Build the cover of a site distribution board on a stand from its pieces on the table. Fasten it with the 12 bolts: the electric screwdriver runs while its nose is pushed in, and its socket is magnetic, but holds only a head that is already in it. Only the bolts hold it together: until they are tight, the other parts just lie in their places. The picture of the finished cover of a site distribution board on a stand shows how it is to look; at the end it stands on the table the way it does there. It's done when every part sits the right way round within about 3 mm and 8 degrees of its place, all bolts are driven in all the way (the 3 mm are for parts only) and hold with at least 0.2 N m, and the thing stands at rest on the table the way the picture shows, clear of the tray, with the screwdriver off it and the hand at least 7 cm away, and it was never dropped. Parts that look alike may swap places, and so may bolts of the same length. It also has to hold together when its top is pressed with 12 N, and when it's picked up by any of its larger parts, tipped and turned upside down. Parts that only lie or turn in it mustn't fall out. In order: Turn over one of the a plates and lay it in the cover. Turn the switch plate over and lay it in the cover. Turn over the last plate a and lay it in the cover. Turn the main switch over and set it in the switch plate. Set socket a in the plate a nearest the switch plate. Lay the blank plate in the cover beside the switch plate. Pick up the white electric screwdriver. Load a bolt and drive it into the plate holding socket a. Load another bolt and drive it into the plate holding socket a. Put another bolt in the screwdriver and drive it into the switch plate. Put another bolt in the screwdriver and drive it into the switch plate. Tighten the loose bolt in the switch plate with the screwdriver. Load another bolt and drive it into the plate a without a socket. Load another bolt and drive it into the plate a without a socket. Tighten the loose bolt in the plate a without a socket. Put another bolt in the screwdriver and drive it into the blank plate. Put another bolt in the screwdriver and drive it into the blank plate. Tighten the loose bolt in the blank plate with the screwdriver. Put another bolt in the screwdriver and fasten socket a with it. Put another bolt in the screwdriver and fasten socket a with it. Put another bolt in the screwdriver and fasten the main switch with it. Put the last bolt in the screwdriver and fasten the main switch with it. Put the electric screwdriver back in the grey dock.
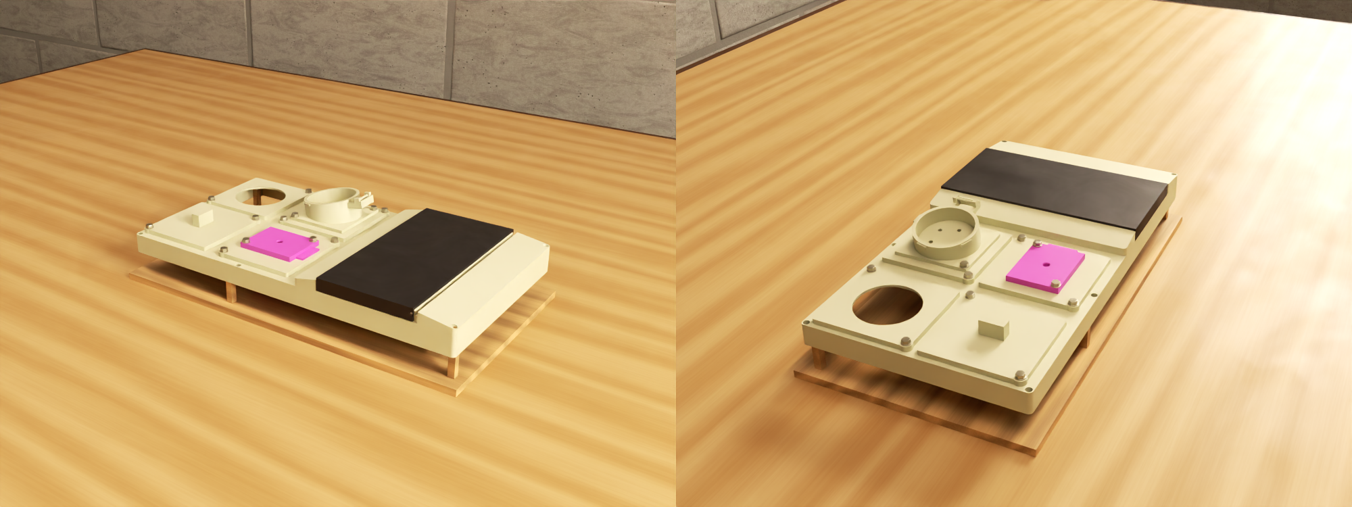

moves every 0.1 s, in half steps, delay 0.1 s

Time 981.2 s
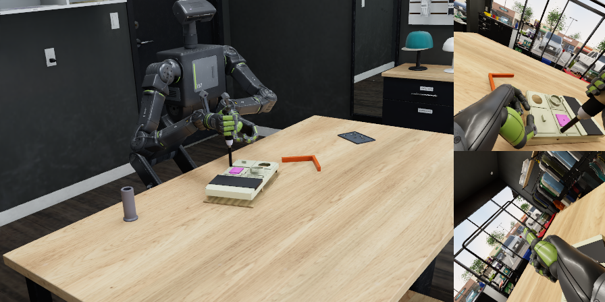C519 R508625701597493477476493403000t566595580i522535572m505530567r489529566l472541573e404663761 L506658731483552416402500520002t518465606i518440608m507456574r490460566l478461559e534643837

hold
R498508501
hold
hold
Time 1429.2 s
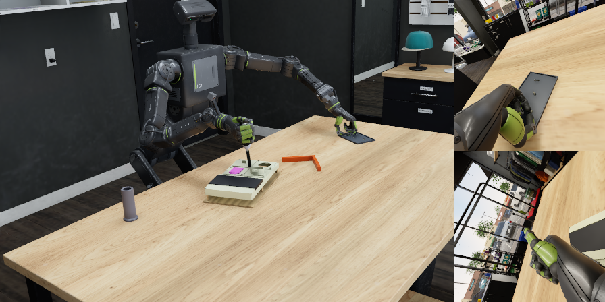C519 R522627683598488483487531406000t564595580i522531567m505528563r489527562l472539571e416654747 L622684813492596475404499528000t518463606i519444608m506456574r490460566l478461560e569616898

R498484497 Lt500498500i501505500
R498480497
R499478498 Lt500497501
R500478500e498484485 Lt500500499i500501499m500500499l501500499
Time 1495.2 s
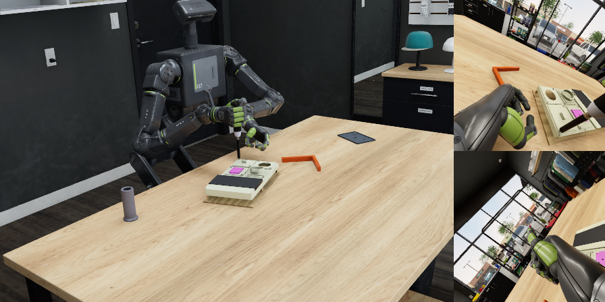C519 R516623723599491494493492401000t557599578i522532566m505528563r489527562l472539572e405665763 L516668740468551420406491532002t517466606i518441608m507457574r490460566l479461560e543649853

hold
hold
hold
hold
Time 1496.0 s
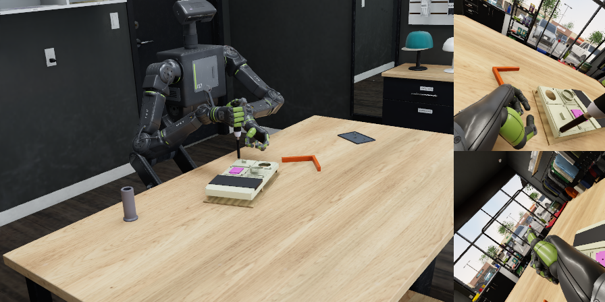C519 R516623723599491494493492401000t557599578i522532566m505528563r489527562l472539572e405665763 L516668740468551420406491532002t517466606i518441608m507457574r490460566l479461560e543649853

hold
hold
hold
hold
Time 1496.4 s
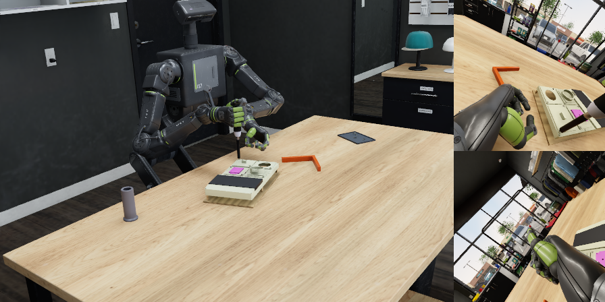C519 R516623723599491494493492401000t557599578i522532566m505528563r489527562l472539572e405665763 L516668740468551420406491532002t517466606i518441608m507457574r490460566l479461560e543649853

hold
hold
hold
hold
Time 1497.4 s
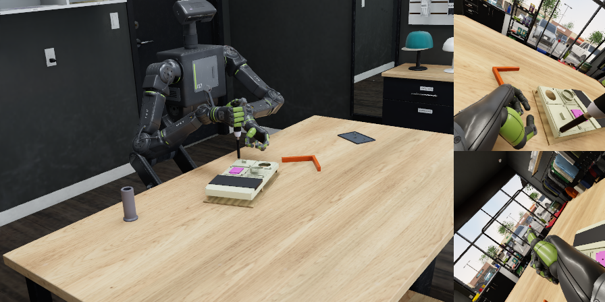C519 R516623723599491494493492401000t557599578i522532566m505528563r489527562l472539572e405665763 L516668740468551420406491532002t517466606i518441608m507457574r490460566l479461560e543649853

hold
hold
hold
hold
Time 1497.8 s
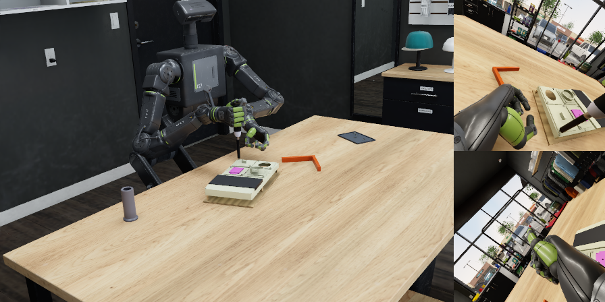C519 R516623723599491494493492401000t557599578i522532566m505528563r489527562l472539572e405665763 L516668740468551420406491532002t517466606i518441608m507457574r490460566l479461560e543649853

hold
hold
hold
hold
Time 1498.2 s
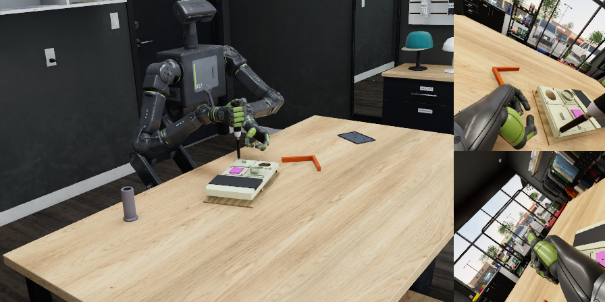C519 R516623723599491494493492401000t557599578i522532566m505528563r489527562l472539572e405665763 L516668740468551420406491532002t517466606i518441608m507457574r490460566l479461560e543649853

hold
hold
hold
hold
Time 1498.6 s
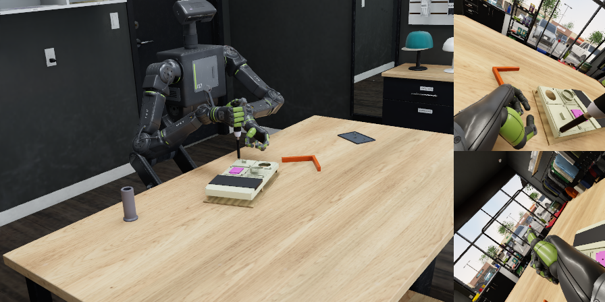C519 R516623723599491494493492401000t557599578i522532566m505528563r489527562l472539572e405665763 L516668740468551420406491532002t517466606i518441608m507457574r490460566l479461560e543649853

hold
hold
hold
hold
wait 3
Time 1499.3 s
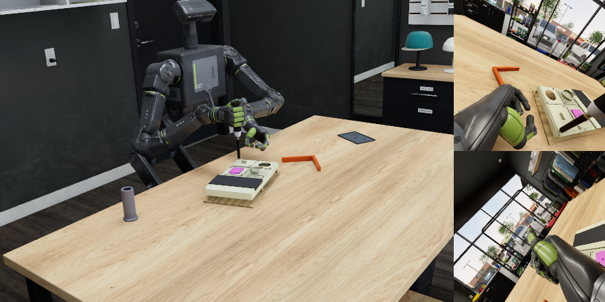C519 R516623723599491494493492401000t557599578i522532566m505528563r489527562l472539572e405665763 L516668740468551420406491532002t517466606i518441608m507457574r490460566l479461560e543649853

hold
hold
hold
hold
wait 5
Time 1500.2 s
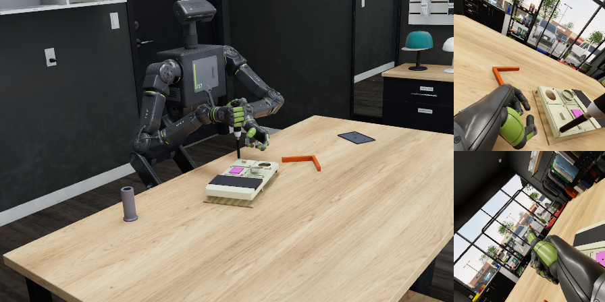C519 R516623723599491494493492401000t557599578i522532566m505528563r489527562l472539572e405665763 L516668740468551420406491532002t517466606i518441608m507457574r490460566l479461560e543649853

hold
hold
R499498503
R499500503
R499504503
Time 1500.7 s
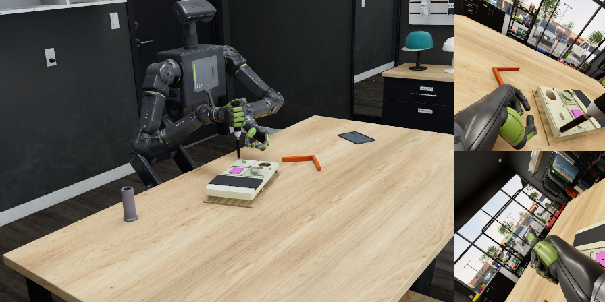C519 R516623723599491494493492401000t557599578i522532566m505528563r489527562l472539572e405665763 L516668740468551420406491532002t517466606i518441608m507457574r490460566l479461560e543649853

R499506503
R501508502
hold
R501506502
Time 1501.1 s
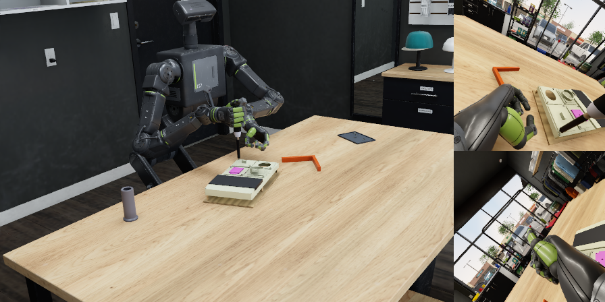C519 R516624723599492494493492401000t557599578i522532566m505528563r489527562l472539572e405665764 L516668740468550420406491532002t517466606i518441608m507457574r490460566l479461560e543649853

hold
R501504502
R501506502
R501506502500500500500
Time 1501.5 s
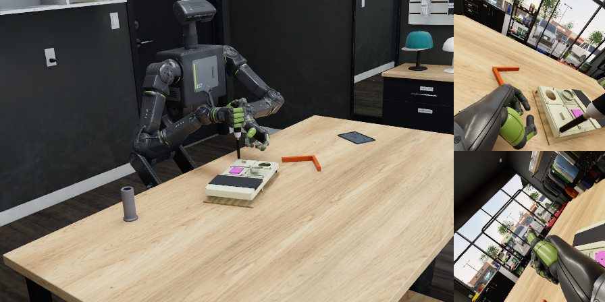C519 R516624723599492494493491401000t557599578i522532566m505528563r489527562l472539572e405665764 L516668740468551420406491532002t517466606i518441608m507457574r490460566l479461560e543649853

R501506502
R501508502
hold
hold
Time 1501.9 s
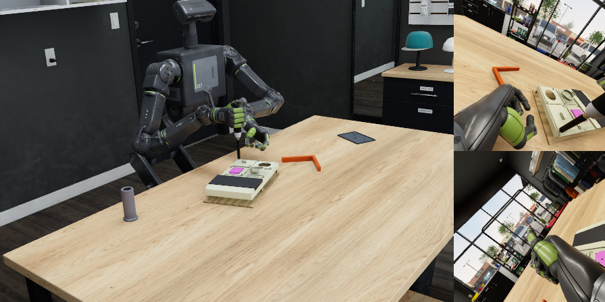C519 R516624723599492494493491401000t557599578i522532566m505528563r489527562l472539572e405666764 L516668740468550420406491532002t517466606i518441608m507457574r490460566l479461560e543649853

R501508502
hold
hold
hold
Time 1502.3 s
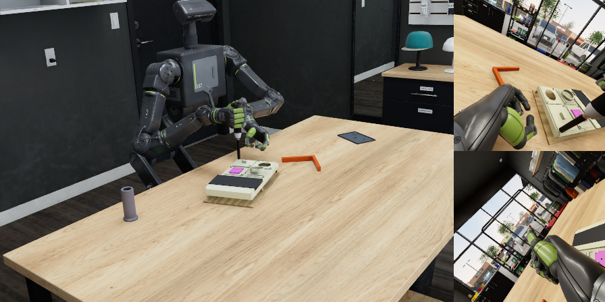C519 R516625723600492494493491401000t557599578i522532566m505528563r489527562l472539572e405666764 L516668740468550420406491532002t517466606i518441608m507457574r490460566l479461560e543649853

hold
hold
R499508503
hold
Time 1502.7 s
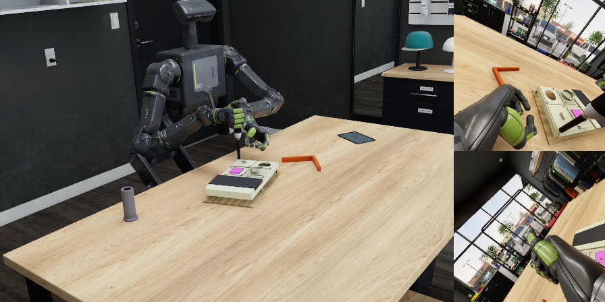C519 R516625723600492494493491401000t557599578i522532566m505528563r489527562l472539572e405666764 L516668740468551420406491532002t517466606i518441608m507457574r490460566l479461560e543649853

hold
hold
R500508500
hold
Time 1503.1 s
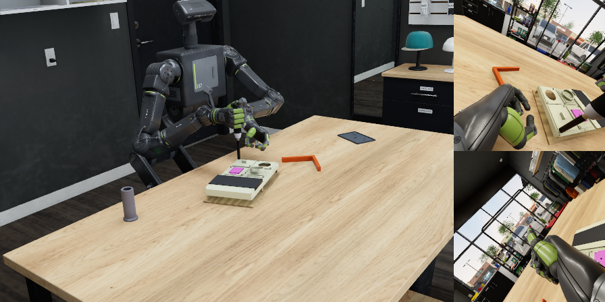C519 R516625723600492494493491401000t557599578i522532566m505528563r489527562l472539572e405666764 L516668740468551420406491532002t517466606i518441608m507457574r490460566l479461560e543649853

hold
R499508503
R499510503
R500510500
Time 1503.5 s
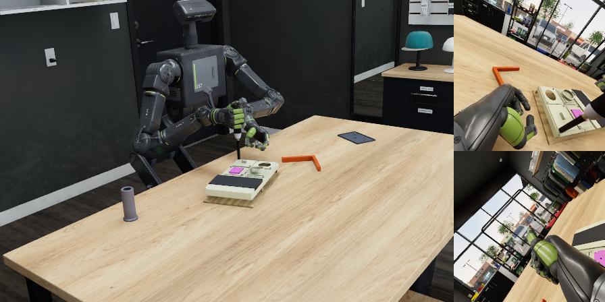C519 R516625723600492494493491401000t557599578i522532566m505528563r489527562l472539572e405666765 L516668740468550420406491532002t517466606i518441608m507457574r490460566l479461560e543649853

R500510500
hold
R500510500
hold
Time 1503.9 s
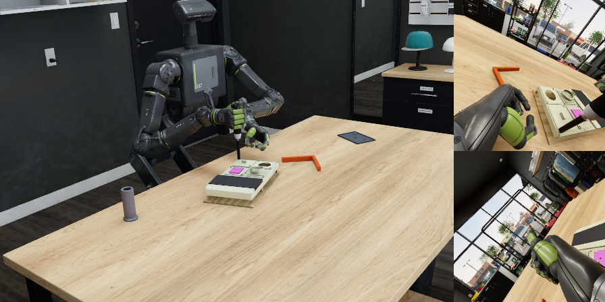C519 R516625723600492494493491401000t557599578i522532566m505528563r489527562l472539572e405666765 L516667740468550420406491532002t517466606i518441608m507457574r490460566l479461560e543649853

hold
hold
hold
hold
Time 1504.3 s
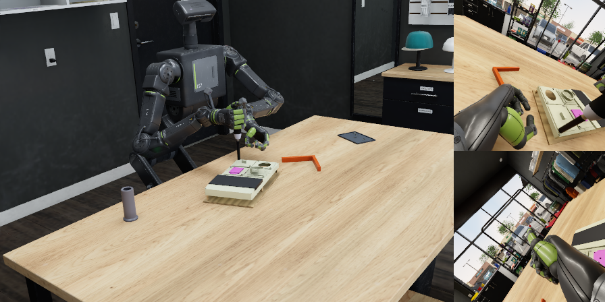C519 R516626723600492494493491401000t557599578i522532566m505528563r489527562l472539572e405666765 L516667740468550420406491532002t517466606i518441608m507457574r490460566l479461560e543649853

hold
Rt503499501l500500498
hold
hold
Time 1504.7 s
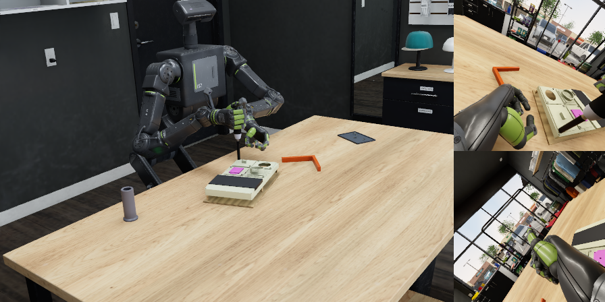C519 R516626723600492494493491401000t559598579i522532566m505528563r489527562l472539572e405666765 L516667740468550420406491532002t517466606i518441608m507457574r490460566l479461560e543649853

Rt503499501
Rt504498501
hold
hold
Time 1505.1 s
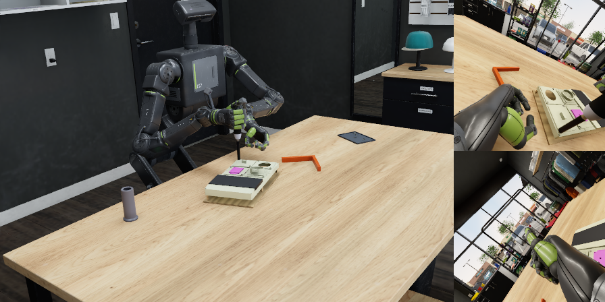C519 R516626723600492494493491401000t564596580i522532566m505528563r489527562l472539571e405666765 L516667740468550420406491532002t517466606i518441608m507457574r490460566l479461560e543649853

hold
hold
hold
hold
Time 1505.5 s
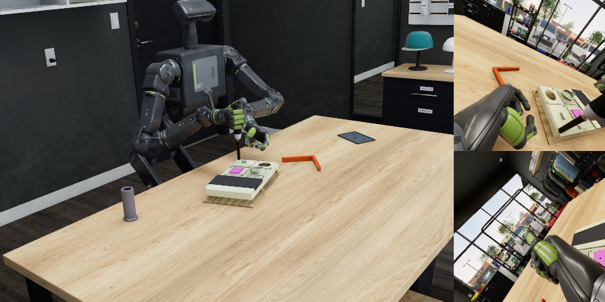C519 R516626723600492494493491401000t564596580i522532566m505528563r489527562l472539571e405666765 L516667740468550420406491532002t517466606i518441608m507457574r490460566l479461560e543649853

hold
hold
hold
hold
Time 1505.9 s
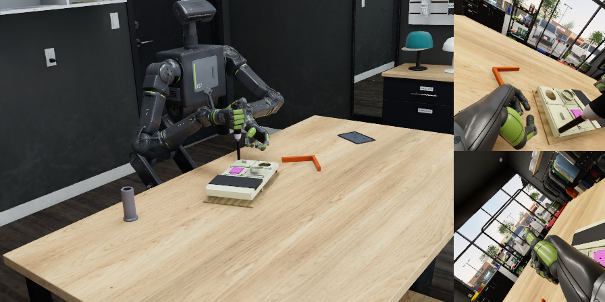C519 R516626723600492494493491401000t564596580i522532566m505528563r489527562l472539571e405666765 L516667740468550420406491532002t517466606i518441608m507457574r490460566l479461560e543649853

hold
hold
hold
R498506501
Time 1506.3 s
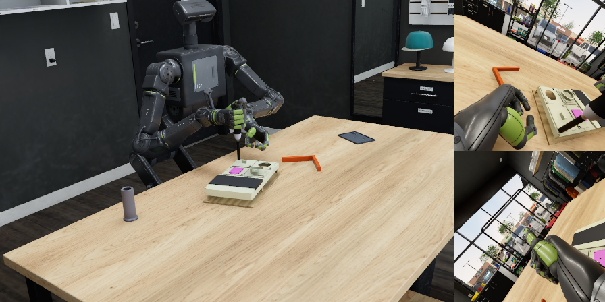C519 R516626723600492494493491401000t564596580i522532566m505528563r489527562l472539571e405666765 L516667740468550420406491532002t517466606i518441608m507457574r490460566l479461560e543649853

R498502501
R500496500
R501494502e501498494
R501496502502500499500
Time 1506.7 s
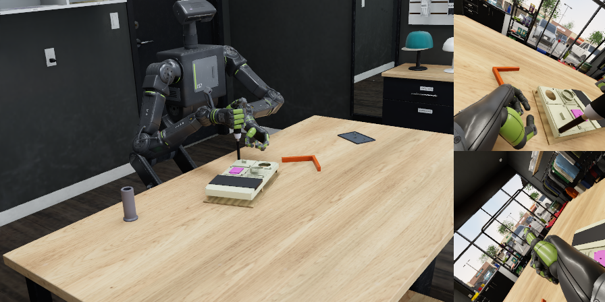C519 R516625723599492494493492401000t564596580i522532566m505528563r489527562l472539571e405666764 L516668740468551420406491532002t517466606i518441608m507457574r490460566l479461560e543649853

R499496494506500499500
R497496483512500497500
R494496471518500496500
R491498463525500494500
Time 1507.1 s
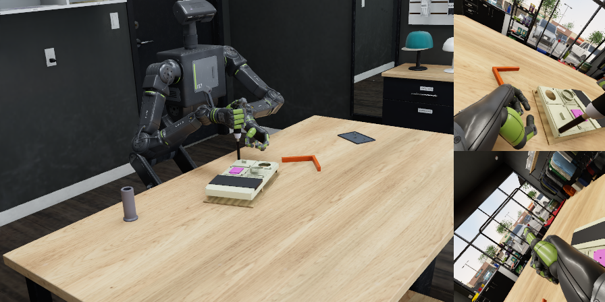C519 R516624721599491493493497400000t564596580i522532566m505528563r489527562l472539571e405665762 L516668740468551420406491532002t517466606i518441608m507457574r490460566l479461560e543649853

R488500458526500493500e493482476
R489504455529500494500
R488506458527500495500
R490508464523500495500
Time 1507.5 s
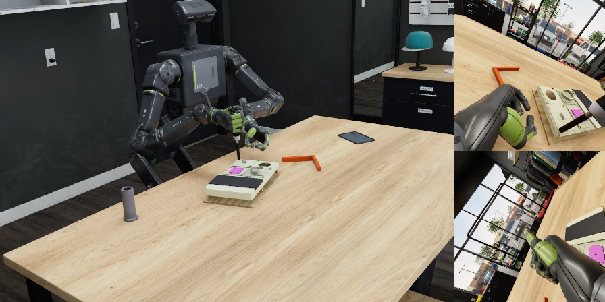C519 R514625710599488491494520402000t564596580i522532566m505528563r489527562l472539571e403660757 L516668740468551420406491532002t517466606i518441608m507457574r490460566l479461560e543649853

R494504475517500497500e494488490
R496502486511502498500
R499494494
R499488498500500500500 L499498503
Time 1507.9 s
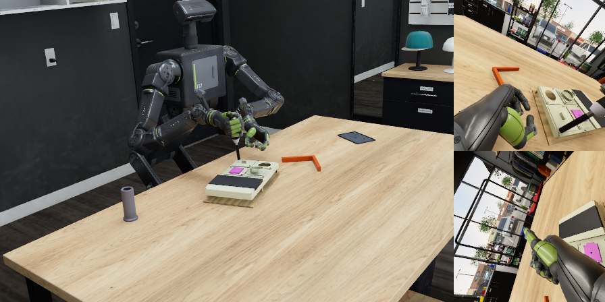C519 R512627705599487489494531405000t564596580i522532566m505528563r489527562l472539571e403659755 L516668740468551420406491532002t517466606i518441608m507457574r490460566l479461560e543649853

R499480498e495486484
R499478498
R498480501
R501480502
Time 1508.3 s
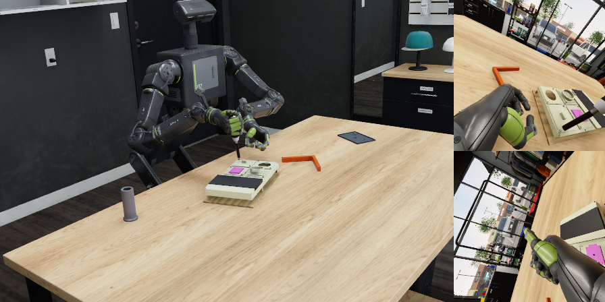C519 R512624704599486490494530405000t564596580i522532566m505528563r489527562l472539571e403657753 L516668740468551420406491532002t517466606i518441608m507457574r490460566l479461560e543649853

R506474501495500503500
R514470501489502505500
R528468497476504507500
R541470494466504509500
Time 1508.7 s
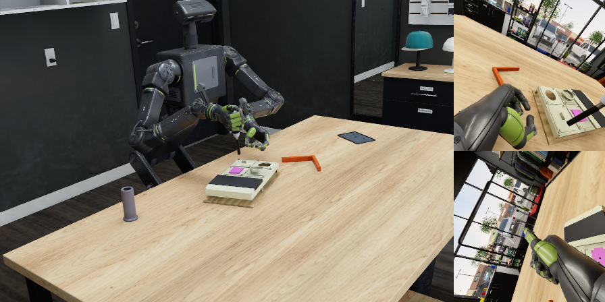C519 R514619703599487489493526404000t564596580i522532566m505528563r489527562l472539571e405655751 L516667740468551420406491532002t517466606i518441608m507457574r490460566l479461560e543649853

R548478494461506510500e551504495
R547490497463506509500
R533502501474504507500
R515514502486502504500
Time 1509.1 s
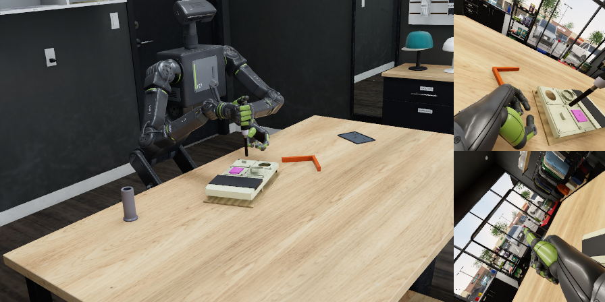C519 R525616701599491489488497401000t564595580i522532566m505528563r489527562l472539571e417657751 L517668740468551420406491532002t517466606i518441608m507457574r490460566l479461560e543649853

R504518502494502501500
R501520502
R499514503
R499506503
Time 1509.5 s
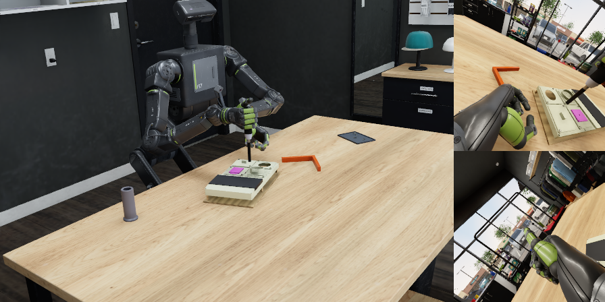C519 R526620701599491488487492401000t564595580i522532566m505528563r489527562l472539571e418660753 L516668740468551420406491532002t517466606i518441608m507457574r490460566l479461560e543649853

Re495496496
hold
hold
hold
